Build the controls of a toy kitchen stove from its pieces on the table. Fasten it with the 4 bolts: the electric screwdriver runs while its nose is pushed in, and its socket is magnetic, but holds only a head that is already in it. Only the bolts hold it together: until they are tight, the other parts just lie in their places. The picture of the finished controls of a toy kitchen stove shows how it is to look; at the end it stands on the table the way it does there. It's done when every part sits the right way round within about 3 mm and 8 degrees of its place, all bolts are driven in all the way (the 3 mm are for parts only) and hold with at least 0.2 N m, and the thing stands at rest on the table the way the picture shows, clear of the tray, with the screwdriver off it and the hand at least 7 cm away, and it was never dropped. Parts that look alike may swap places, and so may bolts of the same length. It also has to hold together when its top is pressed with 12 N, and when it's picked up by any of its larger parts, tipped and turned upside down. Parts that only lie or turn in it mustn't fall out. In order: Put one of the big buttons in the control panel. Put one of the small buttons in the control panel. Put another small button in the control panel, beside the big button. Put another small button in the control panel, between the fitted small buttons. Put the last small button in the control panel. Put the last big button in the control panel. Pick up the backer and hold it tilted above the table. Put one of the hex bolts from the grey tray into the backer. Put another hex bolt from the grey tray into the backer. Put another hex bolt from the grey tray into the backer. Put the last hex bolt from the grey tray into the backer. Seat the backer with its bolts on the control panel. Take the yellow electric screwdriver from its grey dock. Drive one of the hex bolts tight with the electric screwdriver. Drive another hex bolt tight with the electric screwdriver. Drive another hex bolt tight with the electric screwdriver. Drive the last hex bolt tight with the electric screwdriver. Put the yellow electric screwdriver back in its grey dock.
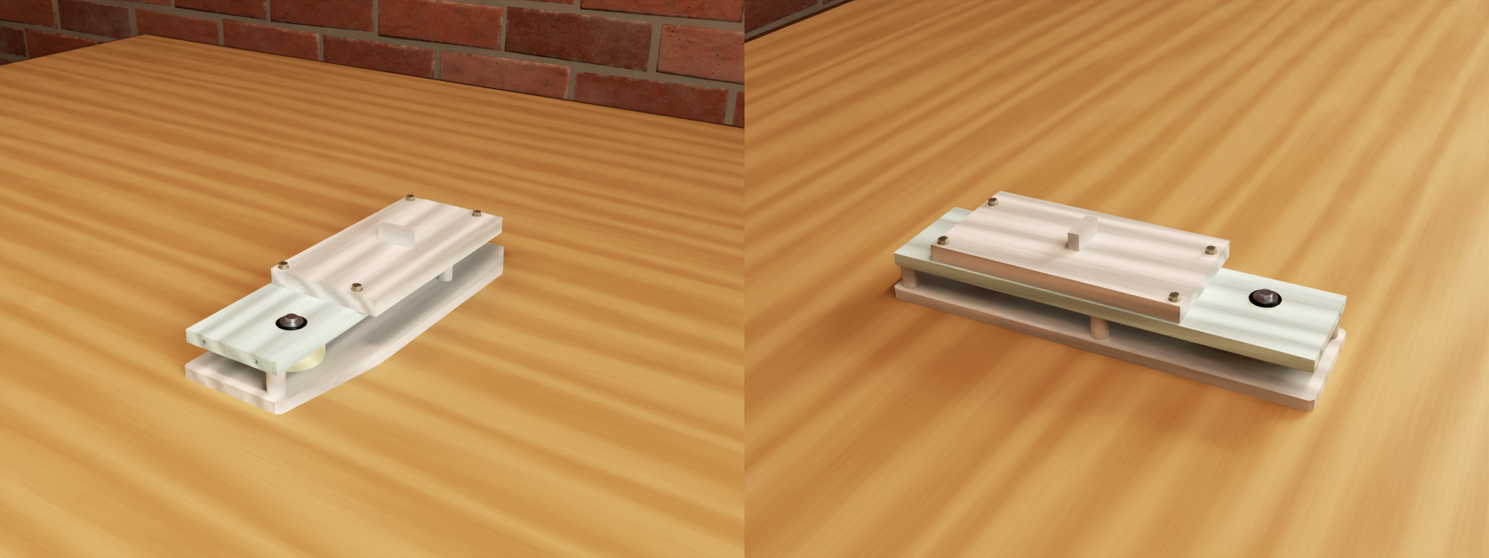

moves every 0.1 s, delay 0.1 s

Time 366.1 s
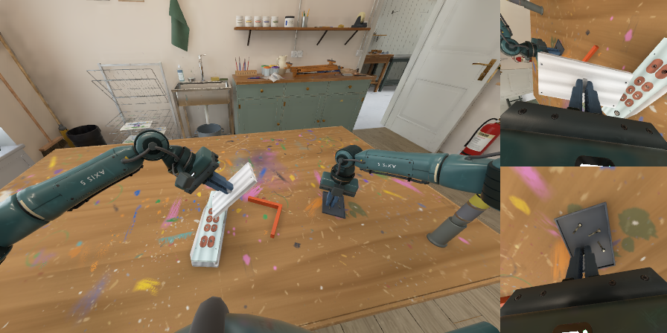C537 R577629360500600500592500461006e610546298 L488584335569571513430570485006e397562278

R500484499
R499476499500499500500
R496471499500497501500
R488466497500491505500
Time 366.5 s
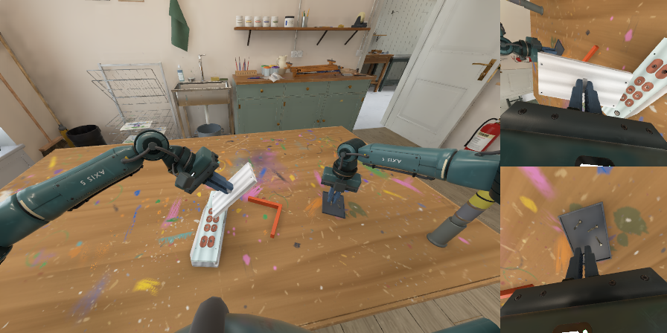C537 R576620359500600500593500463006e612543297 L488584335569571513430570485006e397562278

R479463493499484508500
R469462490499477512500
R463462488500472514500
R460463487502470516500
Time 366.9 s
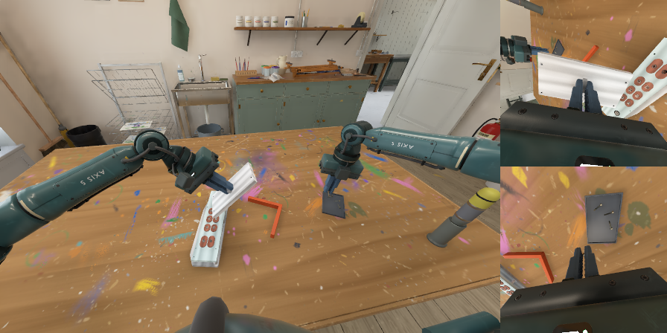C537 R565604356485599497599515492006e614540295 L488584335569571513430570485006e397562278

R459464486504469517500
R460467485505469518500e501495499
R460468486507470518500 Le500501500
R459469486509471519500e499499500
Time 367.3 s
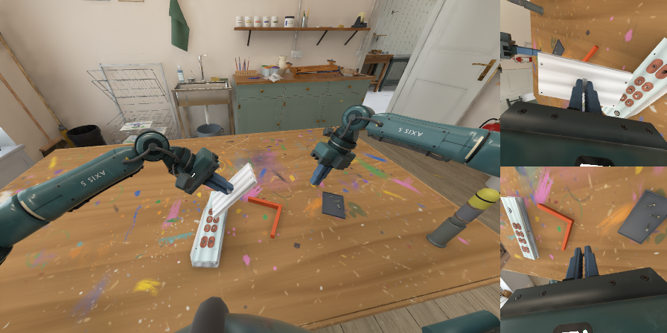C537 R548590350463593493586537536006e614539295 L488585335569571513430570486006e397562278

R459471485511471519500 Le500503501
R458469485513472519500
R457470485514473519500
R458474485515474519500
